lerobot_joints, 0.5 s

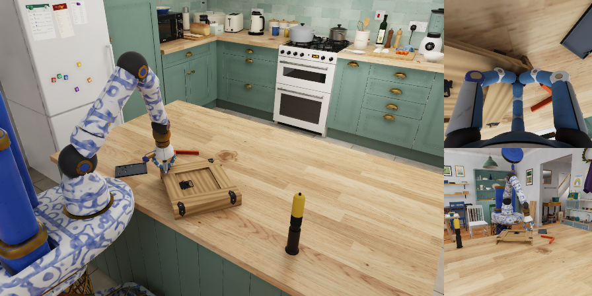R joints 13 37 20 122 -13 15 -34, 475 66 58, 14 15 -98, 64 74 21, 7, tips 0 -13 133, 10 6 132, -10 5 132. Torso joints 534. Base. Camera -383 -873 868, 71 51 -49, 59 -81 0
{"j1.pos": 13.0, "j2.pos": 36.9, "j3.pos": 19.9, "j4.pos": 122.2, "j5.pos": -13.4, "j6.pos": 14.5, "j7.pos": -33.7, "grip.pos": 5, "thumb_x.pos": 0.0, "thumb_y.pos": -12.5, "thumb_z.pos": 133.1, "index_x.pos": 9.7, "index_y.pos": 5.5, "index_z.pos": 132.2, "middle_x.pos": -9.7, "middle_y.pos": 5.3, "middle_z.pos": 131.7, "t1.pos": 533.6, "forward.pos": 0.0, "left.pos": 0.0, "turn_left.pos": 0.0}

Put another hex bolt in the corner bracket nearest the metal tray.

{"j1.pos": 13.0, "j2.pos": 36.9, "j3.pos": 19.9, "j4.pos": 122.2, "j5.pos": -13.4, "j6.pos": 14.5, "j7.pos": -33.7, "grip.pos": 9, "thumb_x.pos": 0.0, "thumb_y.pos": -14.8, "thumb_z.pos": 133.0, "index_x.pos": 12.8, "index_y.pos": 7.5, "index_z.pos": 132.7, "middle_x.pos": -11.9, "middle_y.pos": 7.1, "middle_z.pos": 132.6, "t1.pos": 533.6, "forward.pos": 0.0, "left.pos": 0.0, "turn_left.pos": 0.0}
